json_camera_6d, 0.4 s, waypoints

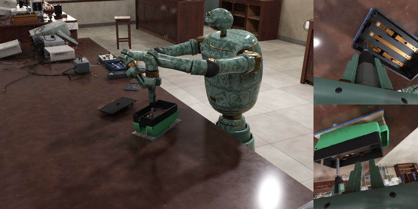R -66 -107 1977, 54 83 -14, 64 -29 71, 16. L -23 -29 1757, 1 93 38, 26 -37 89, 29. Base. Camera 843, -1 -93 -37
{"right": {"position": [-0.066, -0.107, 1.977], "rotation": [-0.549, 0.474, 0.689, 0.641, -0.290, 0.710], "gripper": 0.016}, "left": {"position": [-0.023, -0.029, 1.757], "rotation": [-0.965, -0.093, 0.245, 0.262, -0.365, 0.893], "gripper": 0.029}, "base": [0.000, 0.000, 0.000]}

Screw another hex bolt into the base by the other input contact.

{"right": {"position": [-0.066, -0.107, 1.976], "rotation": [-0.557, 0.474, 0.682, 0.638, -0.283, 0.717], "gripper": 0.016}, "left": {"position": [-0.023, -0.022, 1.760], "rotation": [-0.965, -0.091, 0.246, 0.263, -0.367, 0.892], "gripper": 0.019}, "base": [0.000, 0.000, 0.000]}
